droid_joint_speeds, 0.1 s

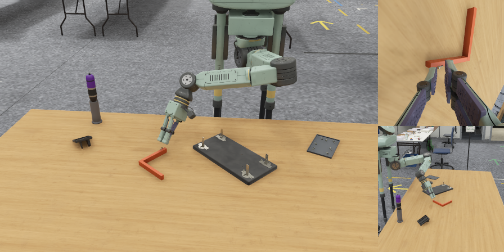R joints -23 100 97 123 -55 -66 15, 679 -332 56, 54 -35 -77, 62 -46 64, 13. Torso joints 593. Base. Camera 1841 -113 788, -86 -9 -50, -10 99 -1

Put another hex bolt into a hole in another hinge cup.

[-0.04, 0.16, 0.31, 0.27, 0.77, 0.15, 0.47, 0.89, 0.000, 0.000, 0.000, 0.00]
